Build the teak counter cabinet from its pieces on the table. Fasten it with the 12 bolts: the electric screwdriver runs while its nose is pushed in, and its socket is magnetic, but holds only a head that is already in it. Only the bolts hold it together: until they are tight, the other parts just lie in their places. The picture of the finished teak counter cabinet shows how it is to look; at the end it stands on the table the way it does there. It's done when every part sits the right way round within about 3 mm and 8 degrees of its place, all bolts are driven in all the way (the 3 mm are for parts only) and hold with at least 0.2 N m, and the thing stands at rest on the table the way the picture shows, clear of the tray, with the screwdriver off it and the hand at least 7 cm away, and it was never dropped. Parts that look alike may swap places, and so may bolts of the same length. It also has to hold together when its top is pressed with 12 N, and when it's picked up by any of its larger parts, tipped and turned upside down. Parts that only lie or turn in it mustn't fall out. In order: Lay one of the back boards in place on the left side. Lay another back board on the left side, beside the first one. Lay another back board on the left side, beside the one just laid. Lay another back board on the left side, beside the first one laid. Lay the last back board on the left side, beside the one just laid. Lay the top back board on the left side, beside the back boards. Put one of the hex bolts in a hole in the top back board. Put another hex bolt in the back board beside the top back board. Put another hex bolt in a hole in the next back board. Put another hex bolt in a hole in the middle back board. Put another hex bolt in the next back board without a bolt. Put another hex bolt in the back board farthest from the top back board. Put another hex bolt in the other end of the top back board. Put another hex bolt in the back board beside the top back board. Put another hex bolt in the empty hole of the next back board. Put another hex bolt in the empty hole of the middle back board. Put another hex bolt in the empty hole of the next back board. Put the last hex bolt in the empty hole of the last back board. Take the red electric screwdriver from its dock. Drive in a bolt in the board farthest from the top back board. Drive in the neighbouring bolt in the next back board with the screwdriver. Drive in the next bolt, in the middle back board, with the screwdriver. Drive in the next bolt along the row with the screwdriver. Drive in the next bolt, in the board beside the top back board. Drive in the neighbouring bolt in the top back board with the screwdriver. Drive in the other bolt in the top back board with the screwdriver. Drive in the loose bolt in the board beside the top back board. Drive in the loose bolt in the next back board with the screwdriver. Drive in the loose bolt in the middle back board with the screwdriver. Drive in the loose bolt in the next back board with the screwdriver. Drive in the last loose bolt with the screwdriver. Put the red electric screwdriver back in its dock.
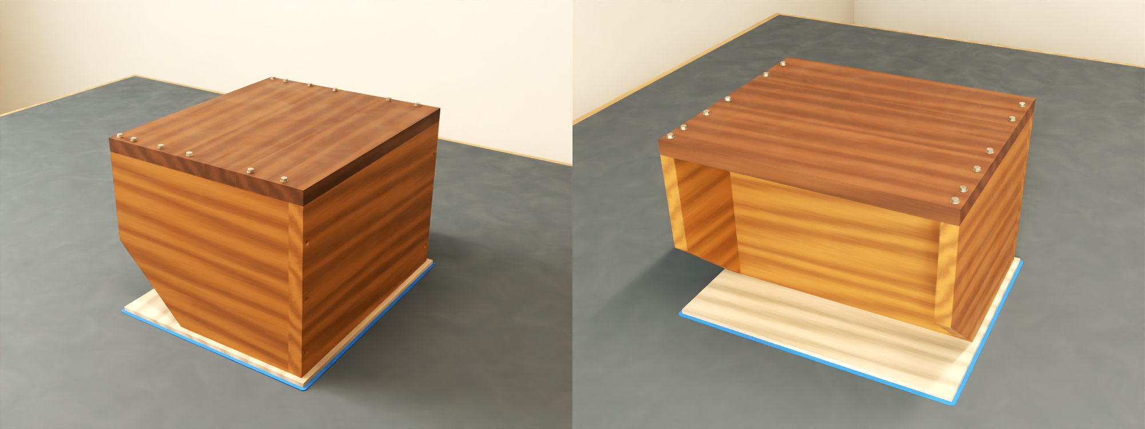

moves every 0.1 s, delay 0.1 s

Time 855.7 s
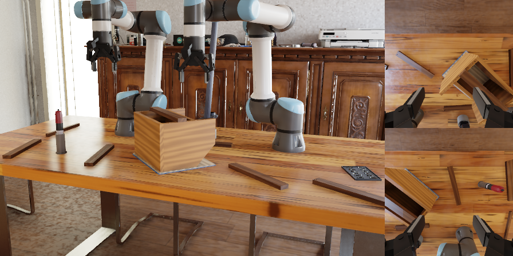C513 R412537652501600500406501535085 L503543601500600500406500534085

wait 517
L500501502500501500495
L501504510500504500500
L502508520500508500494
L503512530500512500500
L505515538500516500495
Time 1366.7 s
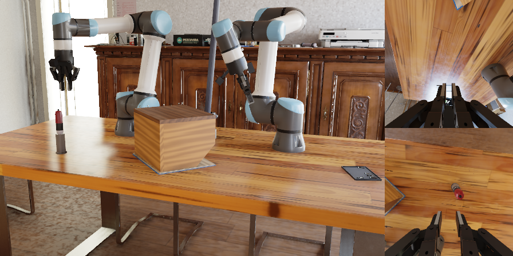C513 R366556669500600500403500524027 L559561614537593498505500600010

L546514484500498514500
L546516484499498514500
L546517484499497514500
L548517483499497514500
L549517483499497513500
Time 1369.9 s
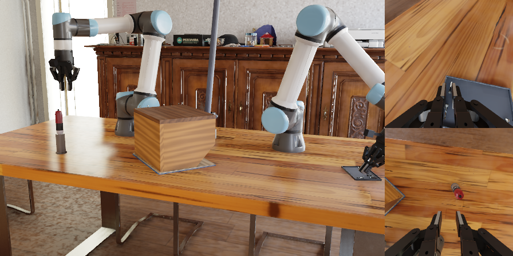C513 R366556669500600500403500524027 L657619586439579490484500599010

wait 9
L500503500
L499507500
L499508501
L500506501
L500504502
L500502504
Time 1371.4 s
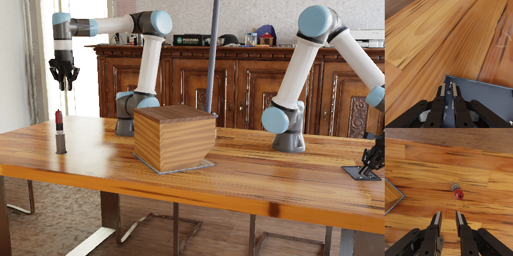C513 R366556669500600500403500524027 L657622587439579490484500599010

L500500506
L500500506
L500500505
L501500504
hold
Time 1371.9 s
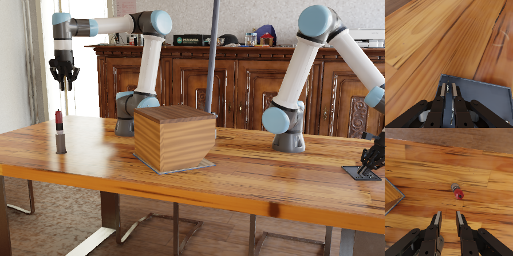C513 R366556669500600500403500524027 L657623589439579490484500599010

L500499499
hold
hold
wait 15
L500500500500499500500
L500500499500496500500
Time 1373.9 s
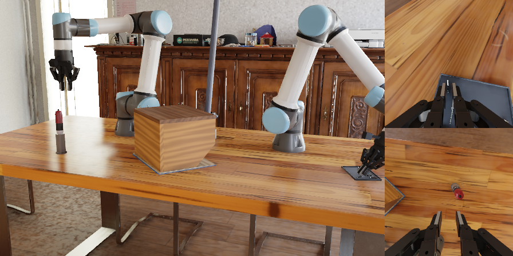C513 R366556669500600500403500524027 L657622589439579490484500599010

L499500499500494500500
L499501500
L500503500
hold
L500502500
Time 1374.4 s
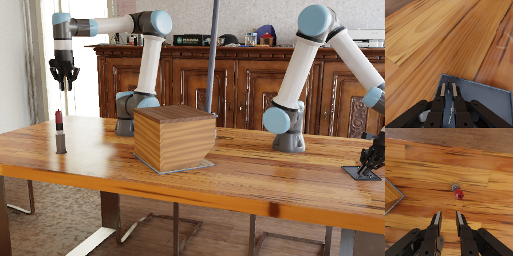C513 R366556669500600500403500524027 L657623589440579486478500598010

hold
L500501500
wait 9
L500501500500500500490
hold
hold
hold
hold
hold
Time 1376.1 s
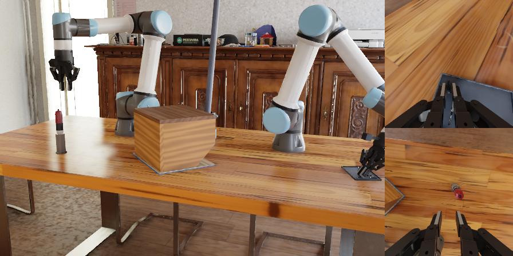C513 R366556669500600500403500524027 L657624589440579486478500598010

hold
hold
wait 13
L500498500
L500490500
L499479500
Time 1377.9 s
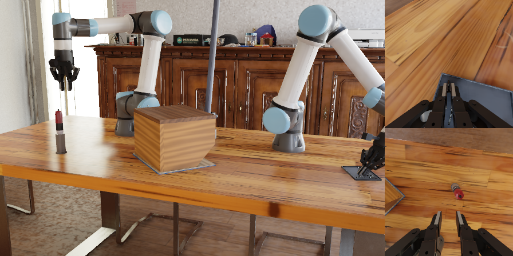C513 R366556669500600500403500524027 L657623589440579486478500598006

L496468499501499499500
L490461500503498498500
L479460502506496496500
L469462504509494495500
L462467506511492493500
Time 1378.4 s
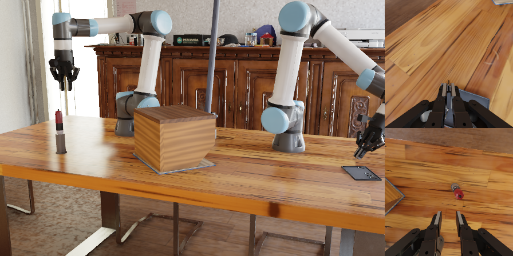C513 R366556669500600500403500524027 L650604590445583488473495596006

L459471506512492492500
L457472507512491492500
L456475509513491492500
L454477510513491492500
L454479510512491492500
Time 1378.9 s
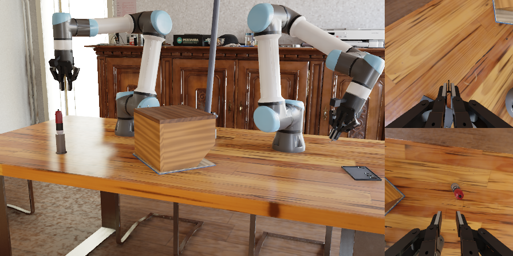C513 R366556669500600500403500524027 L627589594460592500455481587006

L453480510512491491500
L454481511513491491500
L455481511513490492500
L454481510512490492500
L453482511512491491500
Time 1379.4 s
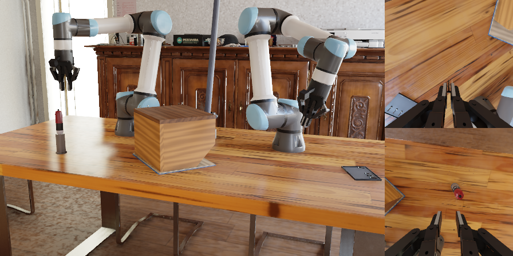C513 R366556669500600500403500524027 L602578600476596515436472572006

L452482512512491491500
L451482512512490492500
L452482511512490492500
L452483511513490492500
L453484511513490492500
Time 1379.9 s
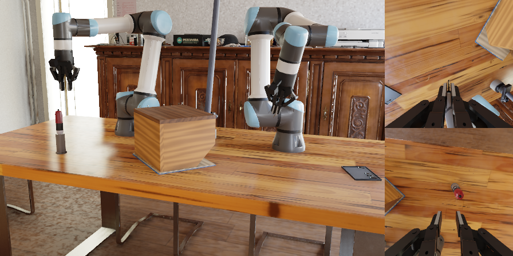C513 R366556669500600500403500524027 L576568607489594532419473552006

L453484512512490491500
L453484513512490491500
L452485514513489491500
L452486513513489491500
L452486513513490491500
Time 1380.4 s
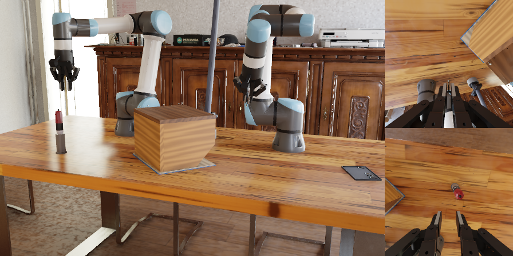C513 R366556669500600500403500524027 L551559614498587550407480530006

L451488513513490491500
L452492513512489491500
L453498512512490491500
L457508511512491491500
L465519508510492493500
